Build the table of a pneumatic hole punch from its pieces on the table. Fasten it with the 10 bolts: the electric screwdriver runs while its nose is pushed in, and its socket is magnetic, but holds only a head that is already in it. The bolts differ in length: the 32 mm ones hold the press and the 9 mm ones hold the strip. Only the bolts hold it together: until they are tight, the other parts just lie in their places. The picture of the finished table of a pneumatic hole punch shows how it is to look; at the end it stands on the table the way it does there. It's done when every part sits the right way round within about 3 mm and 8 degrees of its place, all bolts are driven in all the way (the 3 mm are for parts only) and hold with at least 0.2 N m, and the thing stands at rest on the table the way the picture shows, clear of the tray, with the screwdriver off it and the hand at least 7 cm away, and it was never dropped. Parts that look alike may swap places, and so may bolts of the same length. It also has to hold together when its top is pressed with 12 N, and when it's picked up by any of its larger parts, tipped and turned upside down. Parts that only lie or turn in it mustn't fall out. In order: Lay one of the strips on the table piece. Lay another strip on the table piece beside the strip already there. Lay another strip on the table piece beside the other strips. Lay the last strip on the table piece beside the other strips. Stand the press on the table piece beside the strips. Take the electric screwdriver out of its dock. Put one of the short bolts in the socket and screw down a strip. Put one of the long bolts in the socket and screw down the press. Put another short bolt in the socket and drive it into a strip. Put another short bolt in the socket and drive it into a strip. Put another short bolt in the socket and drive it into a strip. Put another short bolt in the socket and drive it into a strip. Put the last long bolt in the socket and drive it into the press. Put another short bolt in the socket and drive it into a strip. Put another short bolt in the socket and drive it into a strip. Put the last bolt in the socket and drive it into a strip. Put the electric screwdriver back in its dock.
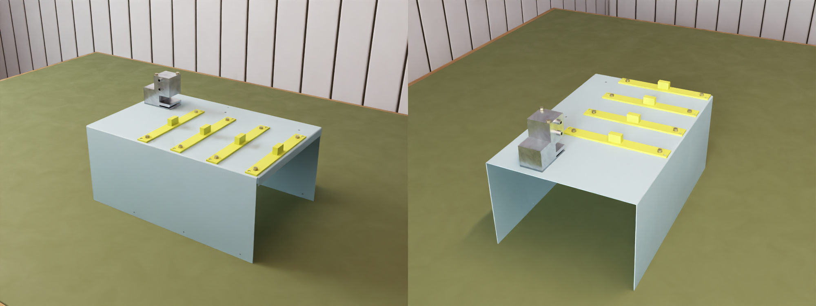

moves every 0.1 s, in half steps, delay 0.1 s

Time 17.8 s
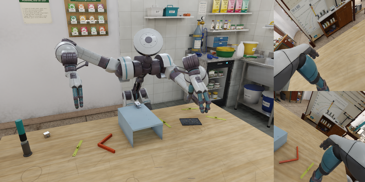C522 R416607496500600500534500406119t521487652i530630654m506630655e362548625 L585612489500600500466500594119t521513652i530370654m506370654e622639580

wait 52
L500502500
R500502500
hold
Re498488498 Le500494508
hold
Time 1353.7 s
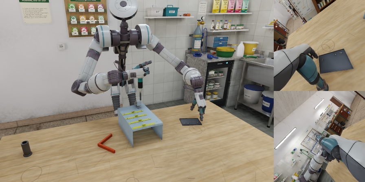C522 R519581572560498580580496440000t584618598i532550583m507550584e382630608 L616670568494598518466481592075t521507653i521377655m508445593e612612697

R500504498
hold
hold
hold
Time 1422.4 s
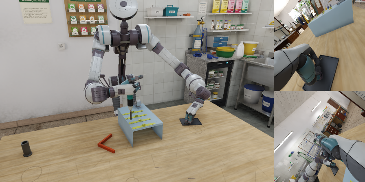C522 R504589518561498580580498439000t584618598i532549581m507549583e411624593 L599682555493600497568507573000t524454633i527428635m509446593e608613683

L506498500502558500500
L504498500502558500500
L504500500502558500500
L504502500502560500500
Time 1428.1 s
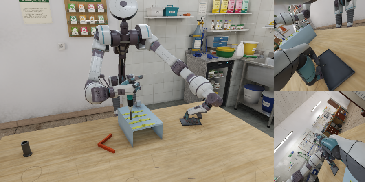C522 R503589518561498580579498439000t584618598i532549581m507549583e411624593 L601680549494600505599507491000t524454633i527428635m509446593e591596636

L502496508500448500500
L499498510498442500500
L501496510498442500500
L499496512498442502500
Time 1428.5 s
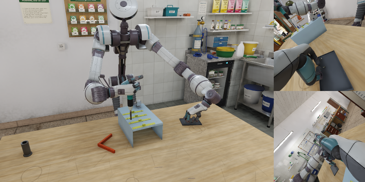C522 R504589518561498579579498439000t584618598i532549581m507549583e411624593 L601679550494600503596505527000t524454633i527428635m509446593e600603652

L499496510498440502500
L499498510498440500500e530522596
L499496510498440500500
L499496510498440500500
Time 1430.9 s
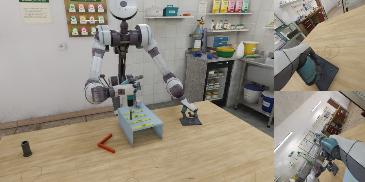C522 R504589518561498580580498439000t584618598i532549581m507549583e411624593 L600679559502600495408504539000t524454633i527428635m509446593e581638690

L498504508502452498500
L498502506502462498500
L500502502504472498500
L498500500502482498500
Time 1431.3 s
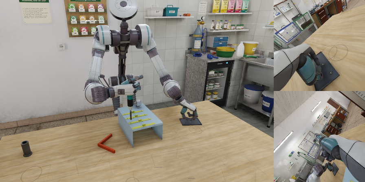C522 R504589518561498580580498439000t584618598i532549581m507549583e411624593 L600680561504600497400504508000t524454633i527428635m509446593e571641680

hold
hold
hold
hold
hold
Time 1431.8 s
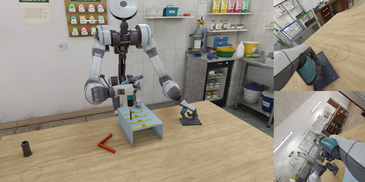C522 R504589518561498580580498439000t584618598i532549581m507549583e411624593 L600680561505600497400505504000t524454633i527428635m509446593e570641678

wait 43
L502500500
L502500498
L502502496
L500502492502502500500
L503504486502504500500
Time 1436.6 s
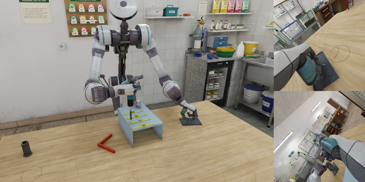C522 R504589518561498580580498439000t584618598i532549581m507549583e411624593 L600680560505600497400505504000t524454633i527428635m509446593e570641678

L503506482500506500500
L503508482500506500500e509492490
L503510484500506500500
L505508488
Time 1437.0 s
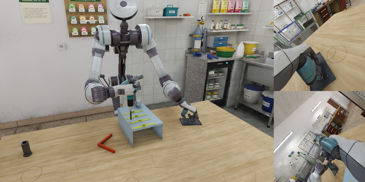C522 R504589518561498580580498439000t584618598i532549581m507549583e411624593 L600681557504600498400505508000t524454633i527428635m509446593e570640676

L500508492498502500500
L500504496
L500504498
hold
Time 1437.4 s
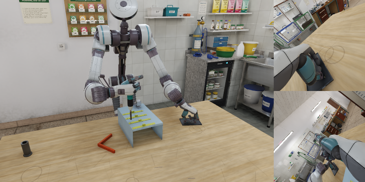C522 R504589518561498580580498439000t584618598i532549581m507549583e411624593 L601683555505600498401505510000t524454633i527428635m509446593e571640675

L500502502
hold
hold
hold
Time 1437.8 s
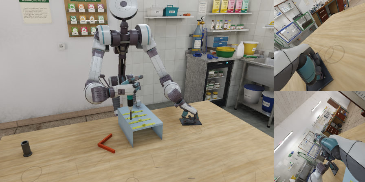C522 R504589518561498580580498439000t584618598i532549581m507549583e411624593 L601683555505600498401505510000t524454633i527428635m509446593e571640675

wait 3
L500500500
hold
L500502500
L500504500
Lt500499500i500502500
L500506500t501496500i501505500
hold
Lt500496500i500504500
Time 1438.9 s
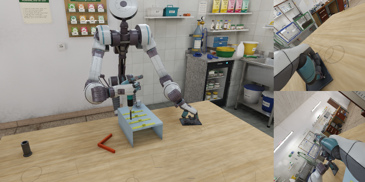C522 R503589518561498580580498439000t584618598i532549581m507549583e411624593 L601684555505600497401505510000t524452633i528432635m509446593e570640675

L500504502t500501500i499500500
L500502502t500499499i500502499m500500498
Lt500498499i500503499m500500496
L500502500
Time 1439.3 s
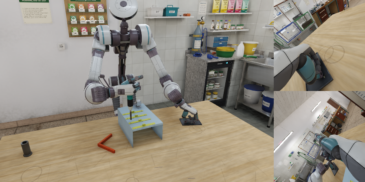C522 R504589518561498580580498439000t584618598i532549581m507549583e411624593 L601684555505600497401505510000t524450632i528434634m509446592e570640675

Lm500500496
Lm500500496
hold
hold
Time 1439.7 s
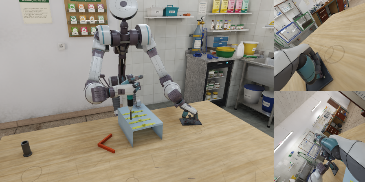C522 R504589518561498580580498439000t584618598i532549581m507549583e411624593 L601684555505600497401505510000t524450632i528434635m509446587e570640675

hold
Le420534493
hold
Lt501497499m500500499
Lm500499497
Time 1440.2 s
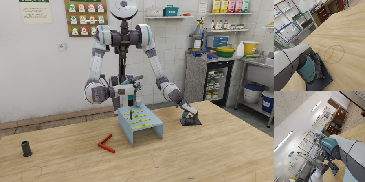C522 R504589518561498580580498439000t584618598i532549581m507549583e411624593 L601684555503600497401504510000t524450632i528434634m509446586e560644674

L500500502m500500497
L500494502m500500497
L500488500m500500498
L500486498
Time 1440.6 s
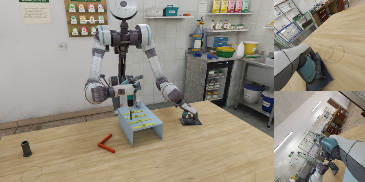C522 R504589518561498580580498439000t584618598i532549581m507549583e411624593 L601683555505600498401505510000t524450633i528434635m509445583e560644674

L500492500
hold
hold
L500498500
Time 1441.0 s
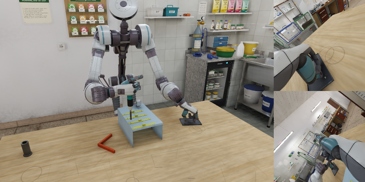C522 R503589518561498580580498439000t584618598i532549581m507549583e411624593 L601682555505600498401505510000t524450633i528434635m509445581e561644674

hold
hold
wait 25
Lt500498499
hold
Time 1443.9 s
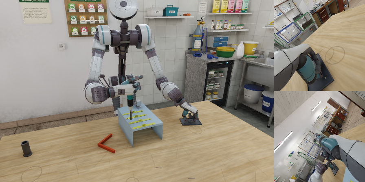C522 R504589518561498580580498439000t584618598i532549581m507549583e411624593 L601681555505600498401505510000t524450633i528434635m509445581e561644674

hold
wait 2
R502498502 L500498500
R508496504 L500492500
R513494511 L500484500
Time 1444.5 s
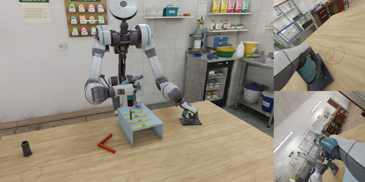C522 R504589518561498580579498439000t584618598i532549581m507549583e412624593 L601681555505600498401505510000t524450633i528434635m509445581e561644674

R521492515 L500474500500502498500
R527490522 L500466500502504496500
R535486524 L496462500502508492500
R541486524 L492460500505512488500
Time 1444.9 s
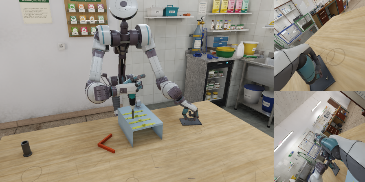C522 R507588521560498580580498439000t584618598i532549581m507549583e413625594 L601677555506600498401506511000t524450633i528434635m509445581e562643673

R545488527 L486462499507518482500
R544490529 L484464497507524476500
R542490529 L480468497508528472500
R543488527 L476470495510532469500
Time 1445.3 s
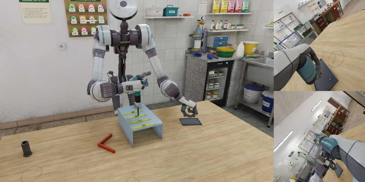C522 R516586526560498580580498440000t584618598i532549581m507549583e417627596 L599669555518598501404517523000t524450633i528434635m509445581e565642675

R545486527 L472472494510532469500e535488518
R545486527 L468476494510532469500
R543486527 L468480494510532469500
R542488529 L464482492510534469500i501503499
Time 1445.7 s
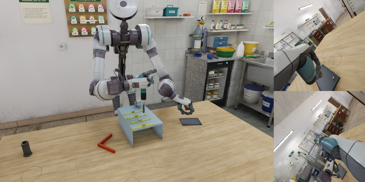C522 R525583531560498580580498440000t584618598i532549581m507549583e421628597 L595663554539592501418535545000t524450633i528434635m509445581e571641678

R542488529e508504502 L466482494510534469500
R542486529e492498496 L466482494510534469500
R541486526e486492491 L466482496510534467500
R541486526 L466480496508534468500
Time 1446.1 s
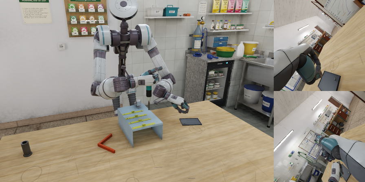C522 R534581537560498580580498440000t584618598i532549581m507549583e423629598 L589659552559581496440547565000t524450633i528435635m509445581e577639681

R542488529 L468482496508532468500
R544488529e512502501 L470484496510532469500
R544490529e498494492 L468484496510534469500t501497499
R541488526e491488487 L468484496510534469500
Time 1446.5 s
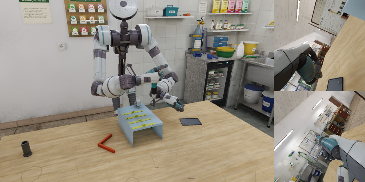C522 R542579542560498580580498440000t584618598i532549581m507549583e424629597 L582654550574566485468553579000t524450633i528435635m509445581e583636684

R540486528 L468482496510534469500
R540488528 L470482496510534469500i500503498e543470511
R544490529e514498497 L472482498510534469500
R544488529e501488488 L472482496510534469500
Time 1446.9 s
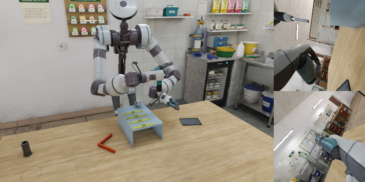C522 R551577548560498580580498440000t584618598i532549581m507549583e425627596 L576650549582549471500551586000t524450633i528435635m509445581e591630687

R544484529e495482482 L472480494510532469500
R540484528 L472480494510532469500
R541488526e511490491 L472484496510534469500
R543488527e503486486 L474480496508534468500
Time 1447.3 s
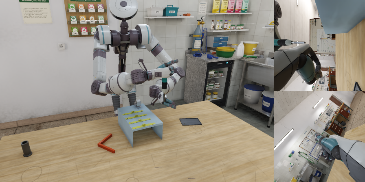C522 R560574554560498580580498440000t584618598i532549581m507549583e427625594 L570646547583533455530541586000t524450633i528435635m509445581e599624689

R543490527e499480480 L476480497510534469500
R541494524 L476482497510532471500
R537498522498502502500 L480482495508528474500
R531502520 L484486495507524478500
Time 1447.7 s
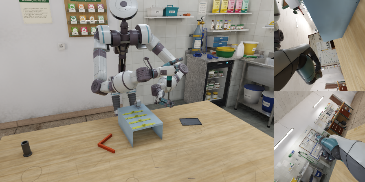C522 R568573559560498580580498440000t584618598i532549581m507549583e429623592 L564642546577518438557526578000t524450633i528435635m509445581e607616690

R523508515 L490490497505516484500
R516512509 L494492498503510490500
R508514504 L496496498502506496500
R502510500
